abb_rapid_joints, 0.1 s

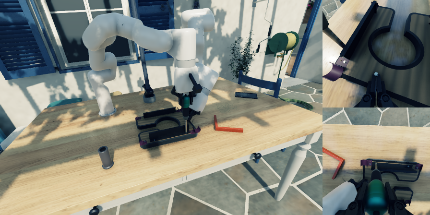R joints 28 32 17 78 -10 72 44, 532 71 211, 0 0 -100, 3 -100 0, 36. L joints 19 7 0 146 85 31 -134, 438 135 54, 16 -60 -78, -97 -26 0, 2. Camera 1072 -184 487, -86 22 -46, 29 95 -8
T_ROB_R: MoveAbsJ [28.2,31.7,17.2,77.7,-9.8,72.0,44.3], vmax, fine, tool0;
T_ROB_R: g_MoveTo 36.2;
T_ROB_L: MoveAbsJ [19.1,7.4,-0.1,146.0,85.2,30.9,-133.8], vmax, fine, tool0;
T_ROB_L: g_MoveTo 1.6;

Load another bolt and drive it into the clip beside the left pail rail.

T_ROB_R: MoveAbsJ [28.2,31.6,17.2,77.0,-9.7,72.8,44.2], vmax, fine, tool0;
T_ROB_R: g_MoveTo 0.0;
T_ROB_L: MoveAbsJ [19.0,7.2,-0.2,146.0,84.7,30.9,-133.2], vmax, fine, tool0;
T_ROB_L: g_MoveTo 0.0;
